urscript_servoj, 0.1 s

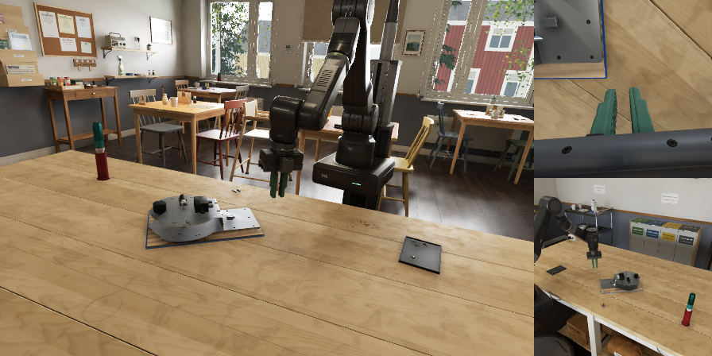R joints -4 47 83 -4 52 -48, 588 -41 887, -2 -6 -100, -81 58 -2, 14. Torso joints 463. Base. Camera 1309 374 1227, -80 -50 -34, -55 84 5
servoj([-0.0697, 0.8134, 1.4475, -0.0698, 0.9009, -0.8299])
rq_move(222)
set_torso([0.463])
set_base([0.000, 0.000, 0.0000])

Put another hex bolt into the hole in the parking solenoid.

servoj([-0.1993, 0.8267, 1.4621, -0.1579, 0.9661, -0.6625])
rq_move(225)
set_base([0.000, 0.000, -0.0002])
